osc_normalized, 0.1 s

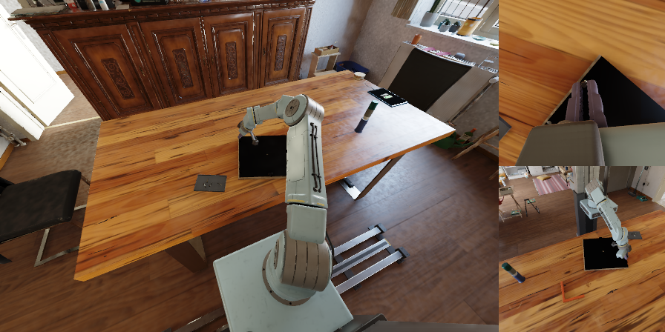R 747 -99 68, 41 25 -88, 50 -87 -2, 8. Base. Camera 11 155 738, 59 -25 -77, -39 -92 0

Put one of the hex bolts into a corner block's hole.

[0.000, 0.000, 0.000, 0.000, 0.000, 0.000, 1.00, 0.000, 0.000, 0.000]
